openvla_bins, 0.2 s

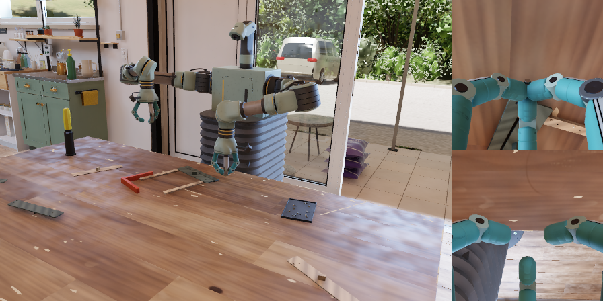R -343 -125 1625, -2 96 28, -48 -26 84, 34, tips 0 -25 132, 22 13 133, -22 12 132. L -3 91 1393, -3 96 29, 7 29 -95, 0, tips 0 7 134, 7 -4 134, -7 -4 133. Base. Camera 536, 3 -96 -29

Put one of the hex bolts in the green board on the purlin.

128 128 129 128 128 128 61 128 128 128 128 128 128 128 128 128 102 122 148 126 156 137 0 128 128 128 128 128 128 128 128 128 128 128 128
